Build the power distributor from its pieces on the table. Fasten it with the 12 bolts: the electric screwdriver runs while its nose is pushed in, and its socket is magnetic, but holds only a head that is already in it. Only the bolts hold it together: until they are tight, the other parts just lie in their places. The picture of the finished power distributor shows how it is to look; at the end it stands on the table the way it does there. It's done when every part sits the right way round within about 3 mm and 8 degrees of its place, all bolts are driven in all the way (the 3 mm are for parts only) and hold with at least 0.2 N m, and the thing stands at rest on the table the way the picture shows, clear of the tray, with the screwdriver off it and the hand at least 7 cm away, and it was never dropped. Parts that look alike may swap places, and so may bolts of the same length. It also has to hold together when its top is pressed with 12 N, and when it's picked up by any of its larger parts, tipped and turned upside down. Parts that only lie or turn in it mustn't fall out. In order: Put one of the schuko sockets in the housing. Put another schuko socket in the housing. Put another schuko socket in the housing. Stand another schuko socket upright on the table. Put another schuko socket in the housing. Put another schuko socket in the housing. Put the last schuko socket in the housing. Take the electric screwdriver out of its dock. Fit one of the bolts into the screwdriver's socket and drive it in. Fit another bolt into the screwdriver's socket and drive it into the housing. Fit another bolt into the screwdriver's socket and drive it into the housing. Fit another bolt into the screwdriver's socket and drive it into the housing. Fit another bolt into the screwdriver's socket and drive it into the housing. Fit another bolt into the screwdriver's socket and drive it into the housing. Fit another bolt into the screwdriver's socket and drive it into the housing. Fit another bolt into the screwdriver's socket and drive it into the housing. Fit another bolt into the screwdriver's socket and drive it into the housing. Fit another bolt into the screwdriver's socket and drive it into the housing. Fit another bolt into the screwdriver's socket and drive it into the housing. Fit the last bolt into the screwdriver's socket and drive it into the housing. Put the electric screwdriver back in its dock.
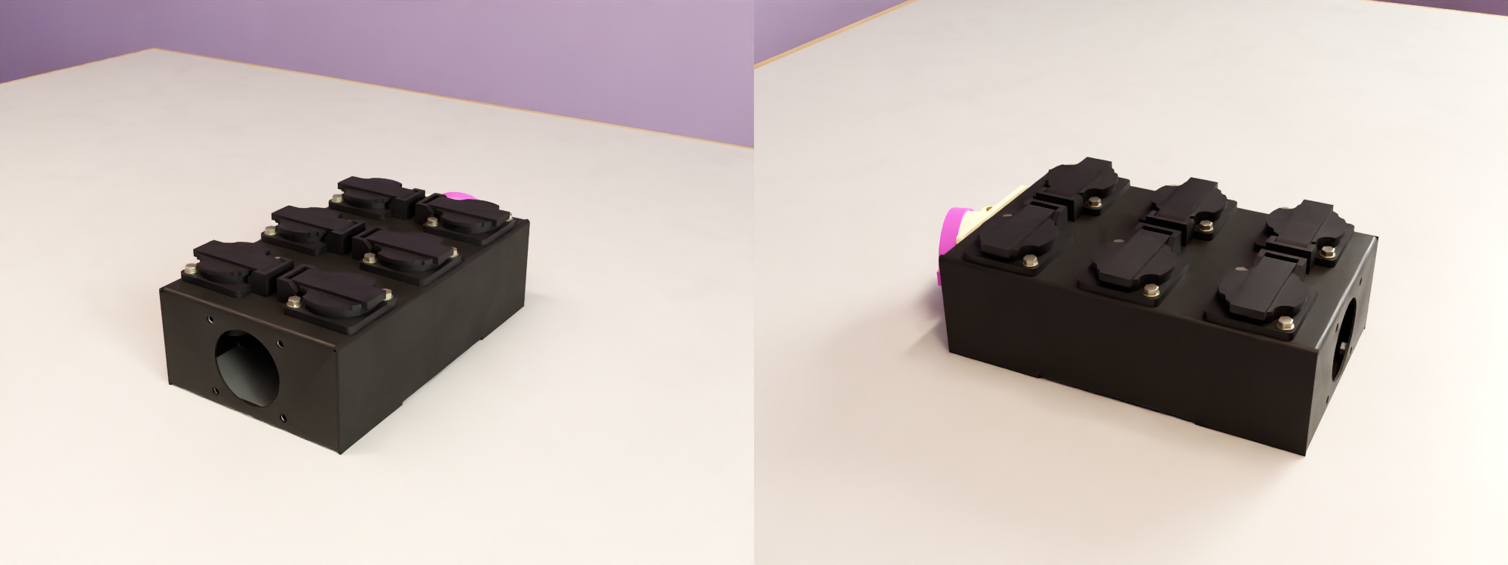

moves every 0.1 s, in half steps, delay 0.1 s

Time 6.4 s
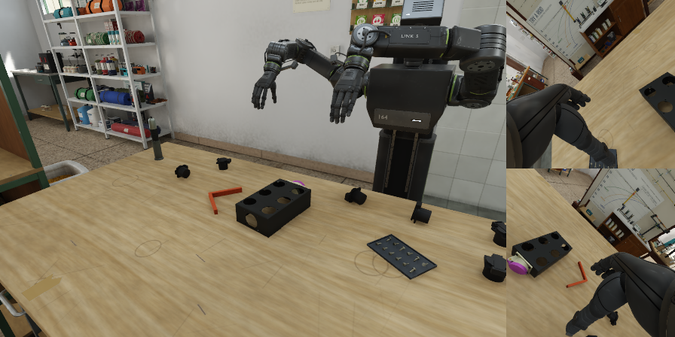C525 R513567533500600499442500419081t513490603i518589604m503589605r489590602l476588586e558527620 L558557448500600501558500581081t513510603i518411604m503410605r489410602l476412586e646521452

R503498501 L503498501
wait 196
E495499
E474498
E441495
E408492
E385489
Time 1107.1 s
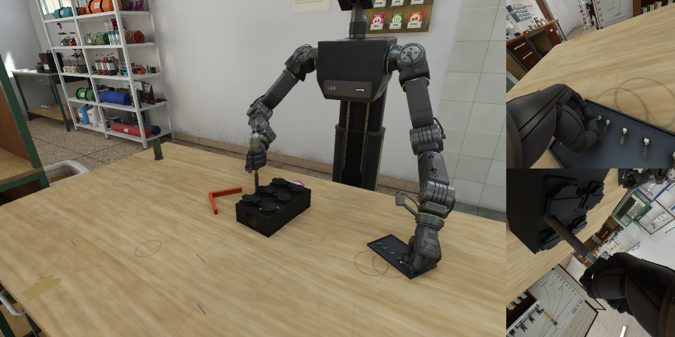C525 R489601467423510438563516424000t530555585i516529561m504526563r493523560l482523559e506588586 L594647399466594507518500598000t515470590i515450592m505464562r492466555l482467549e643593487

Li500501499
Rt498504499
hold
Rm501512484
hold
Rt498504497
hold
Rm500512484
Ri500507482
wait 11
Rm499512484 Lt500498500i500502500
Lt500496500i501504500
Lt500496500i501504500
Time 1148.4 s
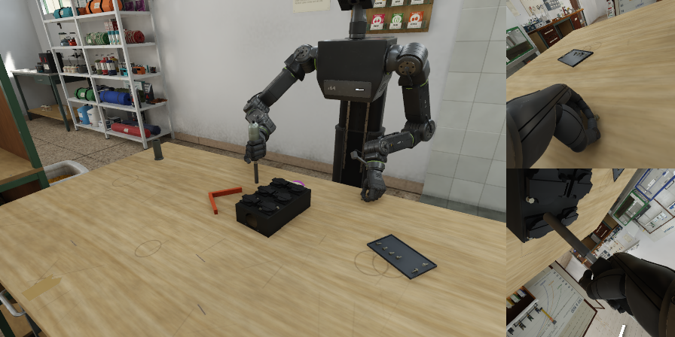C525 R489593467423510438563516424000t530554586i516529561m505526563r493523560l482523559e502584585 L595648482465594497493500600000t515467590i516455591m505463557r492465550l482466545e672605550

Rt498503498r498515485 Lt500498500
Rt499502499
Ri500507483
hold
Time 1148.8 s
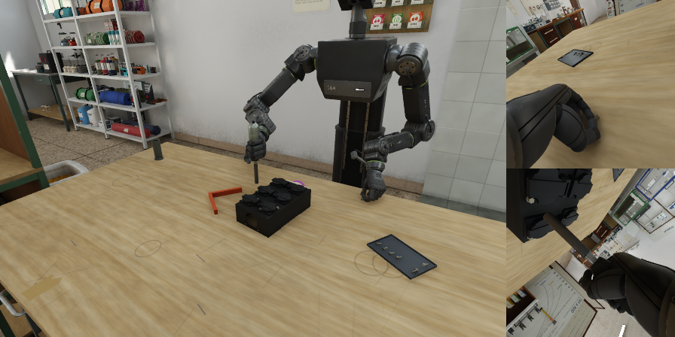C525 R489593467423510438563516424000t530554586i516529561m504526563r493523560l482523559e502584585 L595648482465594498493500600000t515467590i516455591m505463557r492465550l482466545e672605550

Rt498503498m500512484
Rt498502499l498511478
Rt499502499
Rm501512484r498514484l499512478
Lt500497499
Rr499514483
hold
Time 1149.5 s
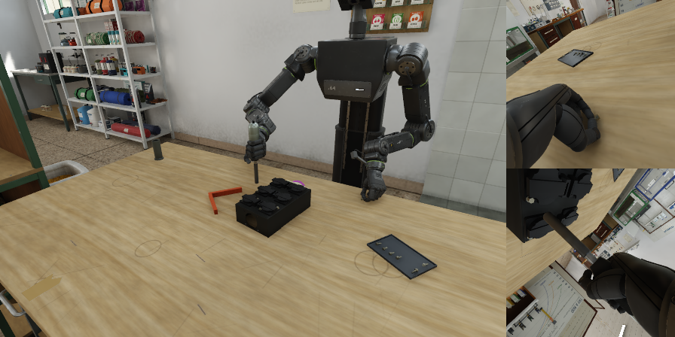C525 R488593467423510438563516424000t530553586i517529561m505526563r493523560l482523559e502584585 L595648483465594498493500600000t515467590i516455591m505463557r492465550l482466545e672605550

Lt500498499
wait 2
Ri499507483
Rr498514483
Rm500512484
hold
Rt498502499
hold
Rt498503498
Rt497503498
Rm499512483
Rt498503499
Rt499502499
hold
Rt499501499
hold
Rt499502499m500512484 Lt500499500i500501500
Lt500501500i500499500
hold
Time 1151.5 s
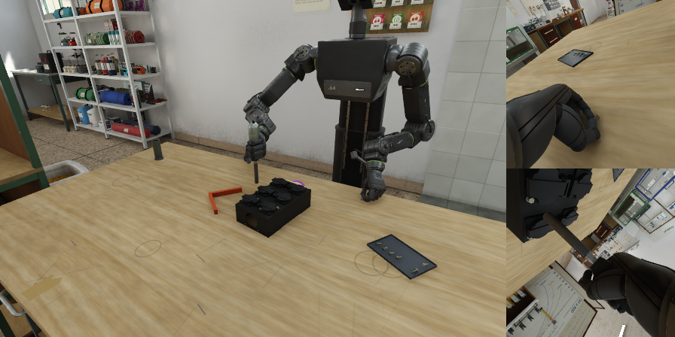C525 R488593467423510438563516424000t530553586i516529561m504526563r493523560l482523559e502584585 L595648483465594498493500600000t515467591i516455591m505463557r492465550l482466545e672605550

Rt498503499r498514482 Lt500502500i500498500
Rm501512484 Lt500503500i500497500
Rt498504499 Lt500502500m500500502r500501502l500501502
Rt498503499 Lm500501503r500501504
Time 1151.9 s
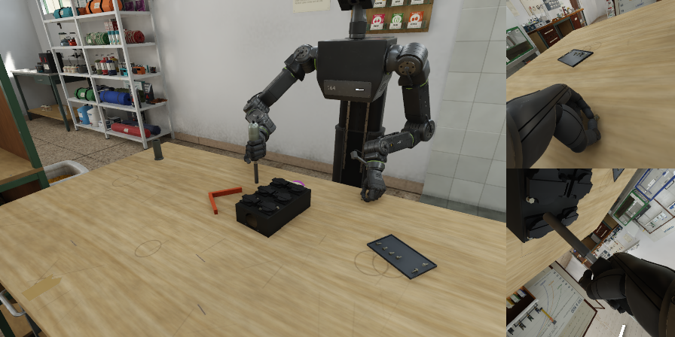C525 R488593467423510438563516424000t530553586i516529561m505526563r493522559l482523559e502584585 L595648482465594498493500600000t515469591i516453591m505463557r492465550l482466546e672605550

Rt499502499 Lt500501500i499499500m500500504l500501503
Rr499515484 Lt500503500i499497500m500500503r500501502l501501502
Lr500500502l501501502
Rr498515485 Lt500502500m500500502l501500501
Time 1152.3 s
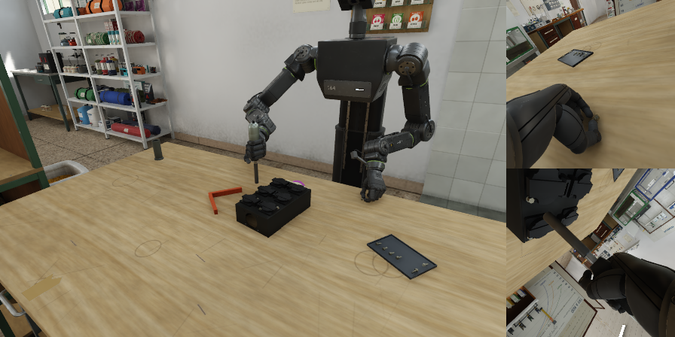C525 R488593467423510438563516424000t530553587i516529561m505526563r493522558l482523559e502584585 L595648483465594498493500600002t515471590i515450591m505463561r492466554l482467549e672605550

Rr498515485 Ll500500501
Rt498503498
Ri500507483m500512484
L501496502
Rr498515485 L501492502
Rt499502499 L501482502
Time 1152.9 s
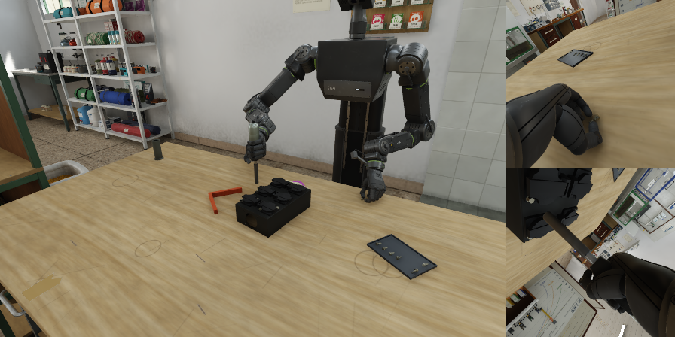C525 R488593467423510438563516424000t530553586i517529561m505526563r493522559l482523559e502584585 L595647483466594498493500600004t515473590i515449591m505463563r492466555l482467550e672605550

L501470502500504500500
L501470502499520498500
L500478500499542496500
L499488498498562494500
